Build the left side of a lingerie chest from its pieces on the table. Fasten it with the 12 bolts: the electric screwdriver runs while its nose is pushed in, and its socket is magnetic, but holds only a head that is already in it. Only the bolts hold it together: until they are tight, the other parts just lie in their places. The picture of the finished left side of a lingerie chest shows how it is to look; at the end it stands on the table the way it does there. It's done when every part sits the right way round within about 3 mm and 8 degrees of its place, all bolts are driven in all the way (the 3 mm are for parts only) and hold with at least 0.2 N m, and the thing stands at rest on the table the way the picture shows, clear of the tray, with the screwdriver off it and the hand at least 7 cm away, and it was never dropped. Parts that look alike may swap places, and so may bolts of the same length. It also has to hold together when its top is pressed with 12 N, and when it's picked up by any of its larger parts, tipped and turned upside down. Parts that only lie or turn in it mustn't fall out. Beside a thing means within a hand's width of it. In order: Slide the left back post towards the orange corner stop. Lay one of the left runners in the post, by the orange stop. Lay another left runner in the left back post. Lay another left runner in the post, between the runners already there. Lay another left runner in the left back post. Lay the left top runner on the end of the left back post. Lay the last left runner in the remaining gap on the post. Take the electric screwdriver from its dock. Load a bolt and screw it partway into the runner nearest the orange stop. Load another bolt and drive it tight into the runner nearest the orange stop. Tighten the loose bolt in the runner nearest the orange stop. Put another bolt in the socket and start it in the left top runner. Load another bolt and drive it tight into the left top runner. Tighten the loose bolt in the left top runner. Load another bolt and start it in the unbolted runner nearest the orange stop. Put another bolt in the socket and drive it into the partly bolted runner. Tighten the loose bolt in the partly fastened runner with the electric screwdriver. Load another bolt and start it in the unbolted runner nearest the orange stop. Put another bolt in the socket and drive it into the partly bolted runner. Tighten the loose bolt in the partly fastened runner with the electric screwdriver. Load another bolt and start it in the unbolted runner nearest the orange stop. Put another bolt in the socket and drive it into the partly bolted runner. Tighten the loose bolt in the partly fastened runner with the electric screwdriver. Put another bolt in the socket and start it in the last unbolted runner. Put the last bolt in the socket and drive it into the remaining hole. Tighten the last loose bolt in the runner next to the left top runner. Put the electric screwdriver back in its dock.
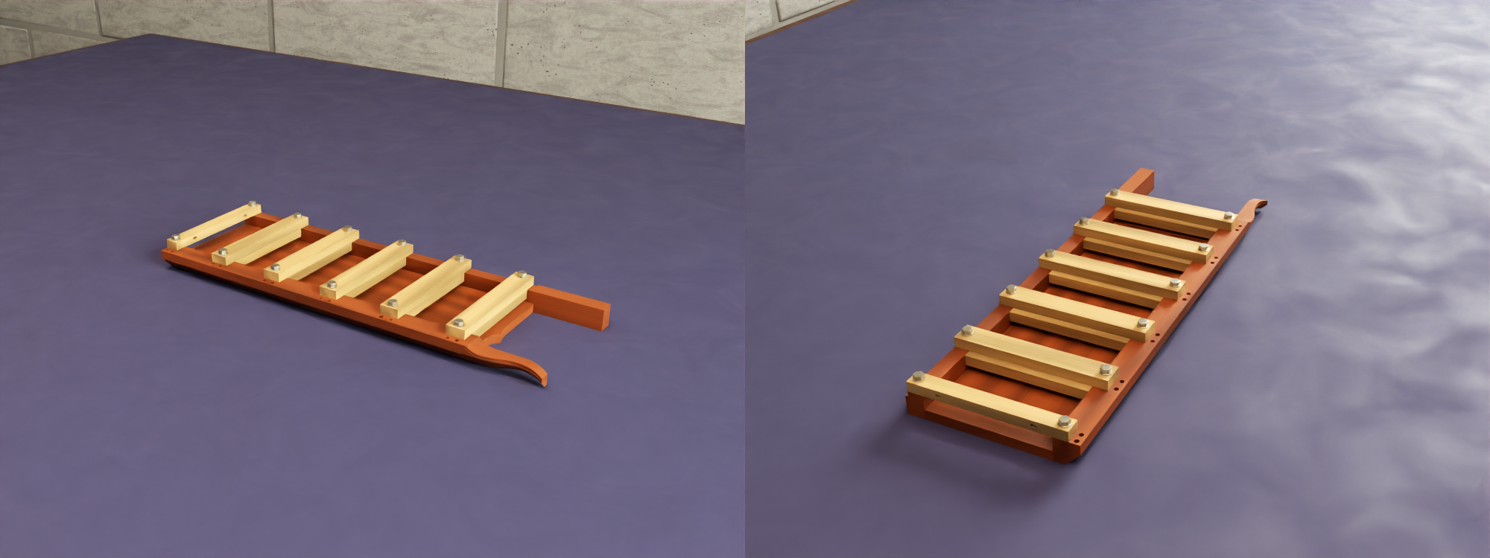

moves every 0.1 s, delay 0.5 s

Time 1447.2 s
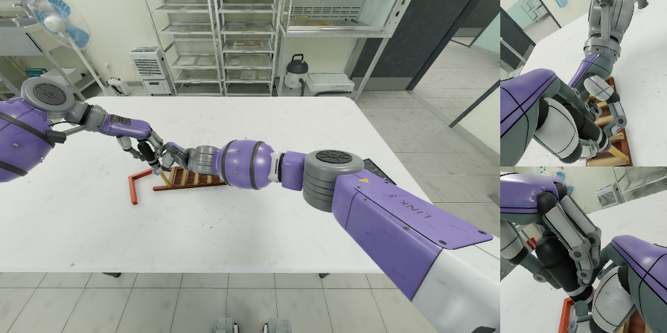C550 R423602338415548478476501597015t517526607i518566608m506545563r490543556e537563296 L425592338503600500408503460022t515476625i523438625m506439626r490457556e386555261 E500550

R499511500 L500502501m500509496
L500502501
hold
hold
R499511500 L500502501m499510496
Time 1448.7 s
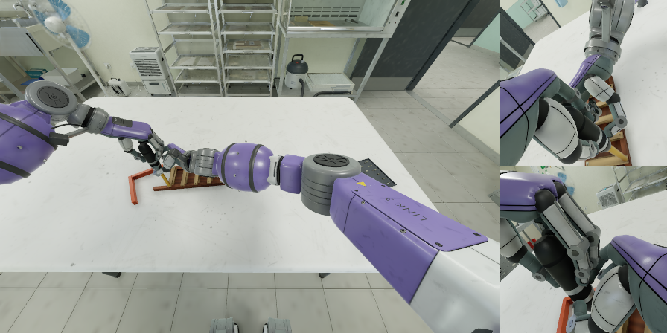C550 R423604338415548479475500597015t519525607i518566607m506545563r490543556e536565295 L424593339503600500408503460022t514476624i524439625m506439625r490457556e386555261 E500550

R500504502t501518494 L501498500t496476493
R499501501t500519491 L500496501
R499500500 L500495501
R499501500 L501495500
R499502500 Lt498476493
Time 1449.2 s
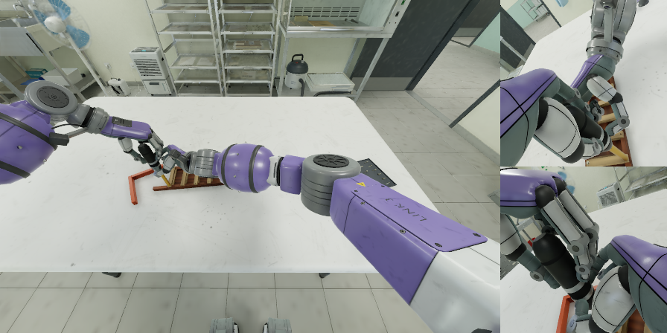C550 R423605338415548478475500597014t519526606i518566608m506545563r490543556e536565295 L424593339503600500409503460021t521477625i524438625m506441625r490457556e386555261 E500550

Rt499520490
Ri504481490
hold
Lm500509496
hold
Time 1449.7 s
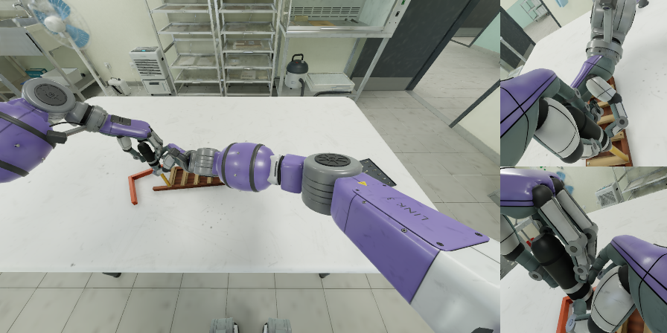C550 R423604338415548479476500597014t520526607i518565607m506545563r490543556e537565295 L424592339503600500409503460022t518476625i524438625m506440625r490457556e386555261 E500550

Lt498476493
hold
Ri504481491
hold
hold
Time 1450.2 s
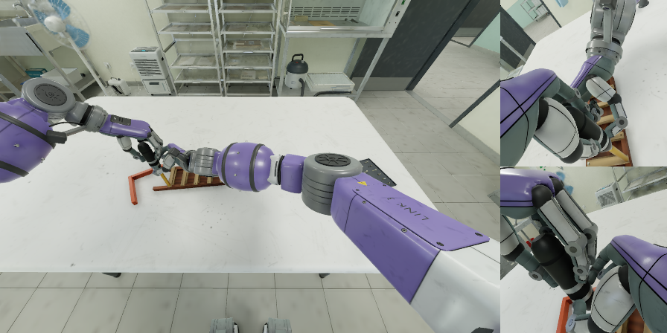C550 R423604338415548479476500597014t520526607i517565607m506545563r490543556e537565295 L424592339503600500409503460022t517476625i524438625m506440626r490457556e386555260 E500550

Rt498520489
Lt497476493
hold
hold
Li498509497
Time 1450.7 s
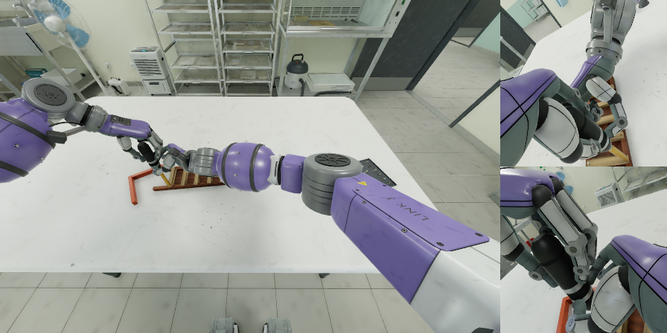C550 R423604338415548479476500597014t520526607i517565607m506545563r490543556e537565295 L424592339503600500409503460022t517476625i524438625m506440626r490457556e386555260 E500550

hold
Rt498520488
hold
hold
hold
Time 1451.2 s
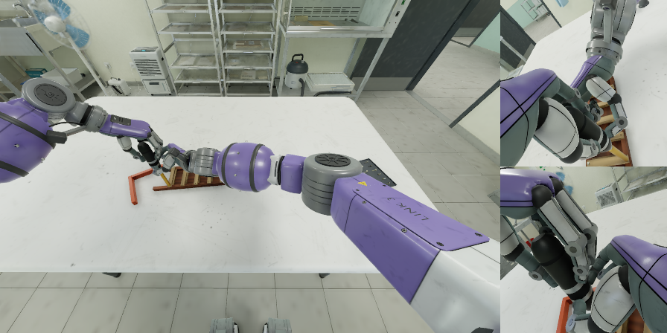C550 R423604338415548479476500597014t520526607i518565607m506545563r490543556e537565295 L424592339503600500409503460022t517476625i524438625m506440626r490457556e386555260 E500550

Lt497476493
hold
Rt497520488
Lt496476493
hold
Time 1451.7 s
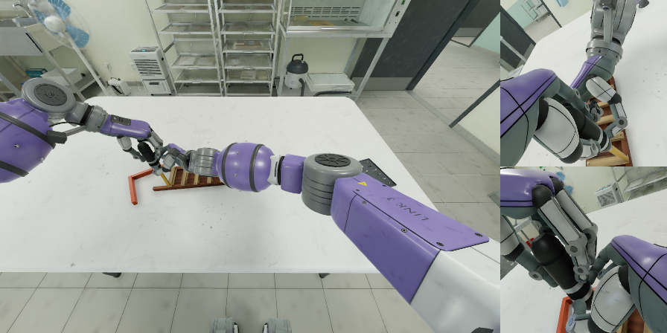C550 R423604338415548479476500597014t520526607i518565607m506545563r490543556e537565295 L424592339503600500409503459022t517476625i523438625m506440626r490457556e386555260 E500550

hold
hold
Ri504481491
Rt497520487
hold
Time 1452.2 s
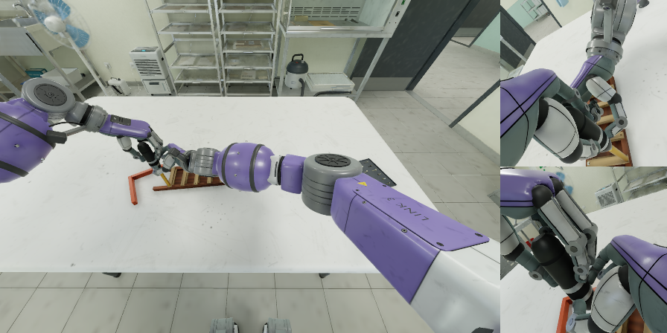C550 R423604338415548479476500597014t520526607i517566607m506545563r490543556e537565295 L424592339503600500409503459022t516476625i523438625m506440626r490457556e386555260 E500550

hold
hold
hold
Lt496476493
Ri504481492
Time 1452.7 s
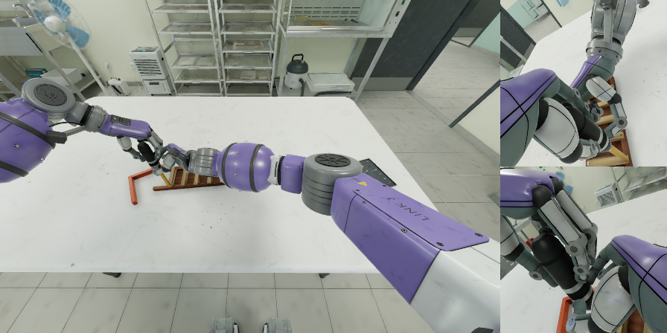C550 R423604338415548479476500597014t520526607i517566607m506545563r490543556e537565295 L424592339503600500409503459022t516476625i523438625m506440626r490457556e386555260 E500550

hold
Li499508497m500508496
Ri494482491
L501498501
Ri492482490
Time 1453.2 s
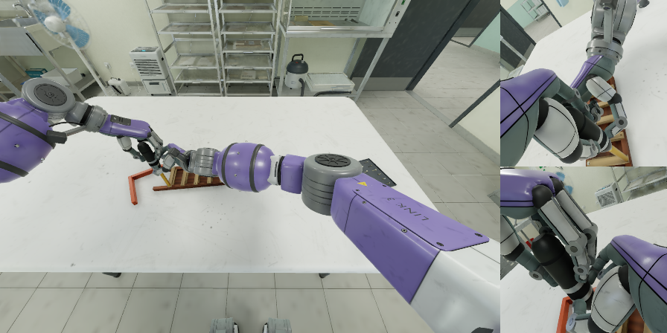C550 R423604338415548479476500597014t520527607i518566608m506545563r490543556e537565295 L424592339503600500409503459022t516477625i523438625m506440626r490457556e386555260 E500550

Ri497481490 Lm499509496
Ri500480490
Ri503479489 Lt499477493m499511495
Rt497518488i496481490
Lm500510496
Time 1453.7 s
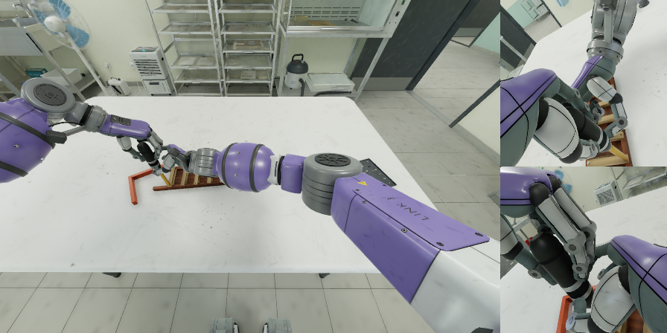C550 R423604338415548478476502597013t519528607i524566609m506545563r490543556e537565295 L424592339503600500409503459022t515476625i524438625m507440626r490457556e386555261 E500550

Ri504479490 Lm500511495
Lt501478493
hold
Rt498518488
hold
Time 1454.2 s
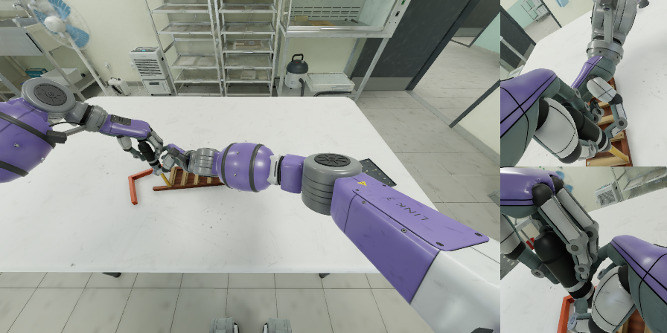C550 R422603338415548478476501597013t517528607i517567609m506545563r490543556e536565295 L425592339503600500409503460022t513476624i524438625m506438626r490457556e386555261 E500550

Ri497480490
hold
hold
Rt500518489
Rt500518488 Lt501477493
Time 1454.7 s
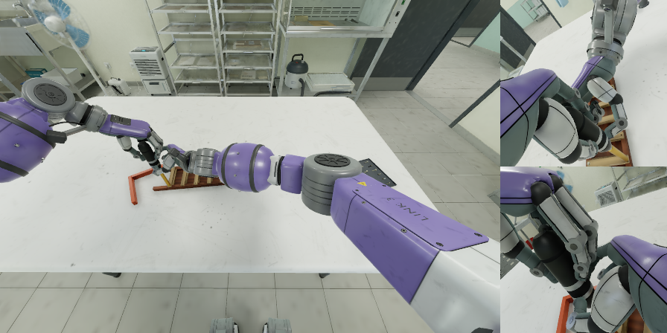C550 R423604338415548478476501597013t520528606i524567609m506545563r490543556e537565295 L424592339503600500409503460022t514476624i524438625m506439626r490457556e386555261 E500550

hold
Lt502477493
Lt502478494
hold
hold
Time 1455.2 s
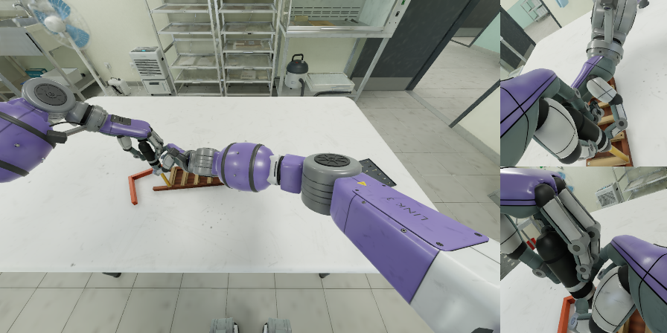C550 R423603338415548479476500597013t518528607i518567609m506545563r490543556e536565295 L425592339503600500409503460022t513476624i524438625m506438626r490457556e387555261 E500550

hold
Lt503477493
hold
hold
Li498509497
Rt501518488
hold
hold
Lt503477494
hold
hold
Lt504477493
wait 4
Lm500512495
hold
hold
hold
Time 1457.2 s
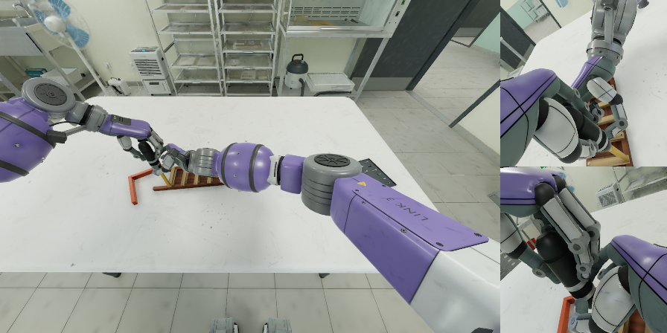C550 R423603338415548479476500597013t518528607i518567609m506545563r490543556e536565295 L424592339503600500408503460022t514475625i523438625m506438626r490457556e387555261 E500550

hold
hold
hold
hold
Lt504477493
hold
hold
hold
Lm499512494
Li499509497
hold
hold
hold
hold
Lt505477493
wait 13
Rt501515493i502484493
Rt500505497i500494498
Rt500499500i500500501
Rt500499500i500501500
Rt499498500i500502500
Rt499497500i500503499 Lt503477493
Rt498494500i499506499m500500502r500499502
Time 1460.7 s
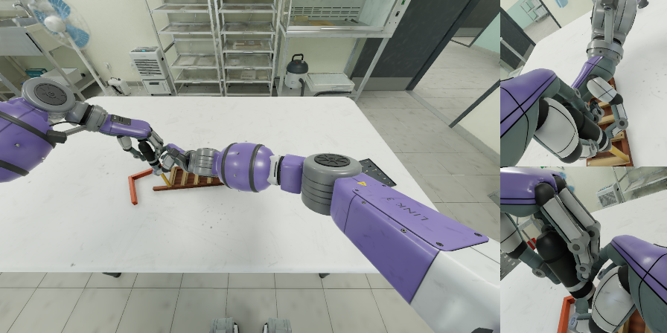C550 R423604338415548478475500597013t518528607i519567609m506545563r490543556e536565295 L424592339503600500408503460022t515475625i524438625m506439626r490457556e387555261 E500550

Rt498491501i498506499m500499506r500499505 Li498510497
Rt498494500m500498507r500497506
Rt499498500m500499507r500498506
R501500500t499499500i499502500m500500506r500499505 Lt502478494
R504500500t500498500i499502499r500500504
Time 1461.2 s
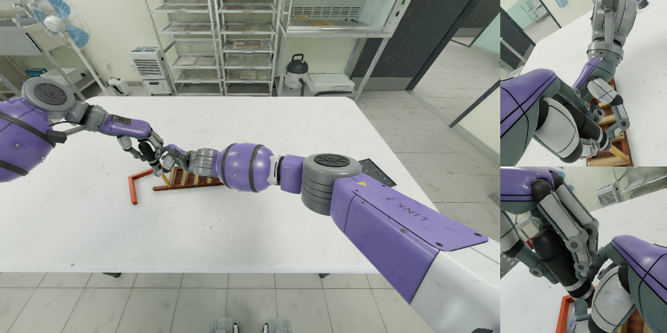C550 R423604338415548479476501597017t518525606i519570609m506545563r490543556e536565295 L425592339503600500408503460022t516475625i524437625m506439626r490457556e387555261 E500550

R509500501 Lt501478494
R515499504i500501500m500500501
R521499506r500500501
R525499506 L500500500t501478493
R527499506t500502500i500497500 L502501501499500501500
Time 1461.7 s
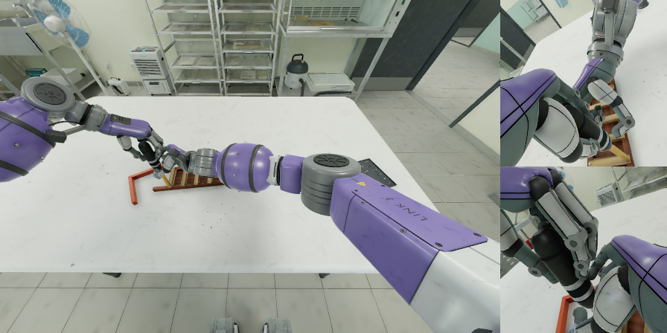C550 R423604338415548479476501597026t516518607i516576608m506543573r490540564e537565295 L425592339503600500408503460022t517475625i524437625m506439626r490457556e387555261 E500550

R527499506500501498500t501508500i501492500 L510502506495500506500
R527500505500503496500t501512500i501488500 L519503513491500512500
R534500506501506493500t501511500i501488500e529497500 L525505519488500516500
R542501507501508491500i501495500 L525507520488500517500
R546501507501509490500t501504500i501495500 L525510519488500517500m500511495
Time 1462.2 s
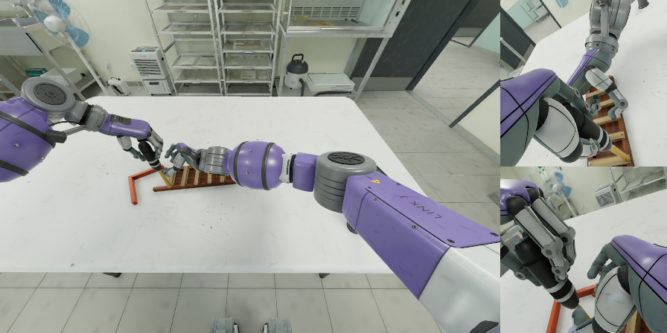C550 R431604340415548479476500597029t516516607i516577608m506543574r490540566e544564296 L425592339503600500408503460022t516475625i524437625m506439626r490457556e387555261 E500550

R546502505501508490500t500504500 L522512517489500516500
R548503505501508490500t499496499i500496499e534489496 L514508511493500511500
R549503506500507490500t500504496i501490495m500500498r500500498 L505501503
R551502507500507491500t502512493i503485491m500500497r500500497 L499495499
R552502507500506491500t502517492i503484490m500500497r500500497 L500492498
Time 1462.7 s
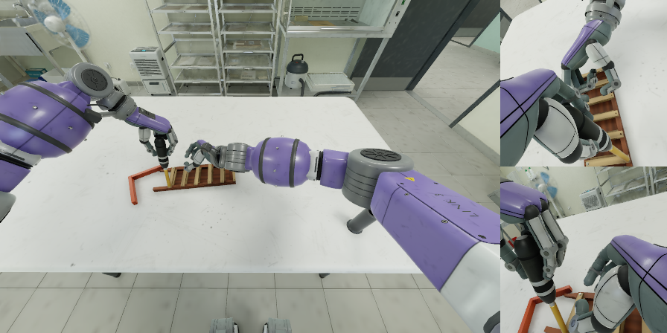C550 R451604344419557488486501599010t517529607i518564608m506543574r490540566e563562296 L434594346481597483411476462022t515475624i524438625m506439625r490457556e402554281 E500550

R554502507500506492500t501511495i501492496m500500497r500500497e533484490 L501489500t501478494
R554502506500506492500t499495503i498511506m500500503r500500503 L501488501
R555503506499506492500r500500503 L501485503
R552505506499505492500t499493504e526485487 L503485506
R551505506499505492500 L505488510
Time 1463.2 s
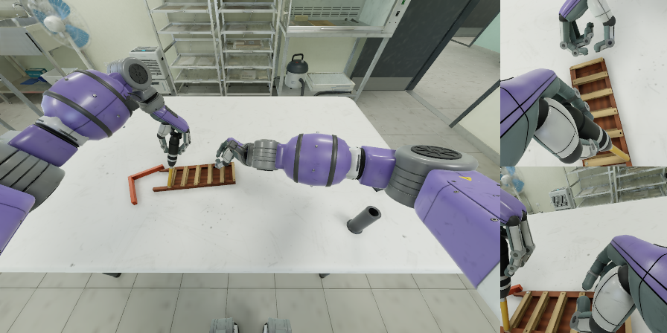C550 R474608346428569498499502600000t518534604i519554604m506543572r490540565e577560292 L439598348469592474415461465022t516475624i524437625m506439625r490457556e409555286 E500550

R552504506499506492500 L505494512
R553505505499506492500i499500500 L503498508
R551505506499505492500e520487487 L502499503
R550504506499504492500
R549503506499504492500
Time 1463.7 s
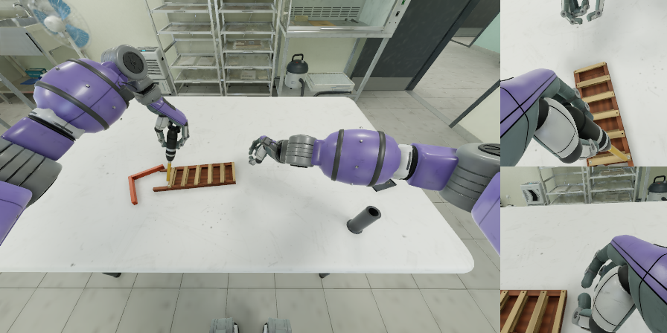C550 R504608351440580505510501599004t517533605i519561608m506543574r490540566e595549286 L439589350469592475415462464022t515475624i524437625m506439625r490457556e410549289 E500550

R549502505499504493500e514488487
R550503505499505493500
R552504505499505493500
R551506504498504492500 L500500500
R552506506498504492500e508491491
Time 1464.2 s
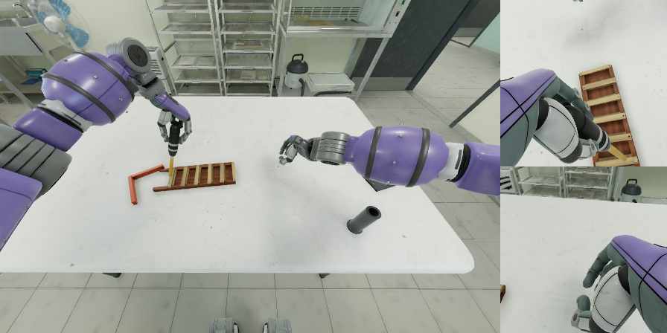C550 R532611354452587509520500598005t517533606i518561608m506543574r490540566e605544278 L440588353469592475415462464022t515475624i524437625m506439625r490457556e412548291 E500550

R551506507498504492500
R550506508499504493500
R550507507498503492500
R549507507498503492500e502495499
R549507508498503492500
